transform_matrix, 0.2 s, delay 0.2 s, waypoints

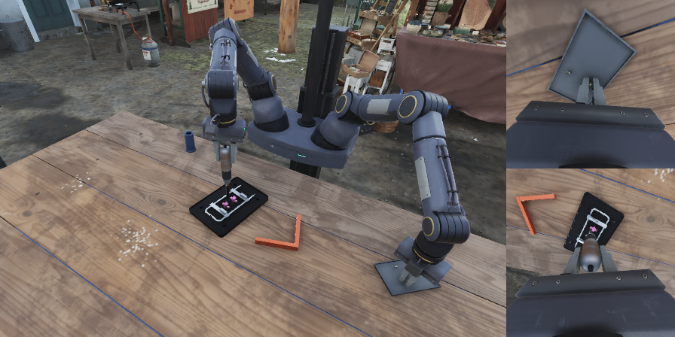R 564 -59 989, 0 0 -100, 33 -94 0, 34. L 546 511 776, -1 0 -100, 40 92 -1, 6. Base. Camera 1104 316 1474, -69 -36 -63, -48 88 2
right matrix: 0.945 0.327 -0.004 0.564 0.327 -0.945 0.001 -0.059 -0.004 -0.002 -1.000 0.989; gripper: 0.034
left matrix: -0.918 0.395 -0.007 0.546 0.395 0.918 -0.004 0.511 0.005 -0.006 -1.000 0.776; gripper: 0.006
base: 0.000 0.000 0.000

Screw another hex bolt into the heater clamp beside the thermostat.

right matrix: 0.943 0.332 -0.004 0.564 0.332 -0.943 0.002 -0.059 -0.004 -0.004 -1.000 0.990; gripper: 0.000
left matrix: -0.920 0.392 -0.003 0.546 0.392 0.920 -0.012 0.511 -0.002 -0.012 -1.000 0.776; gripper: 0.011
base: 0.000 0.001 0.000
